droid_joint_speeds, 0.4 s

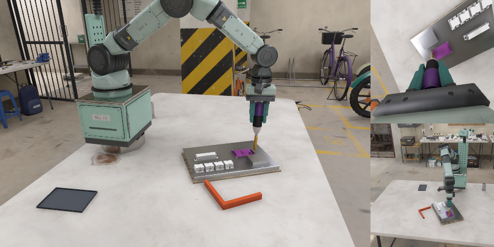R joints 13 53 23 82 -24 51 -79, 570 -24 932, -1 0 -100, -99 -10 1, 33. Camera 550 -932 1271, -25 89 -37, 97 26 -2

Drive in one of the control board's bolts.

[0.00, 0.00, -0.02, 0.01, 0.00, -0.02, 0.03, 0.99]
